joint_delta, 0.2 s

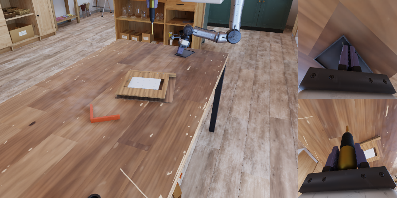R joints 85 56 -77 123 -87 99 72, 428 -241 379, -1 0 -100, 8 100 0, 36. L joints 11 10 -75 108 9 -85 13, 218 -94 20, 14 -26 -96, -90 -44 -1, 3. Torso joints 418. Base. Camera 1948 346 650, -80 -32 -51, -37 93 0

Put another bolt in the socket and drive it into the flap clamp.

R501500501499501501500465 L501498501504501494500503 B500500500
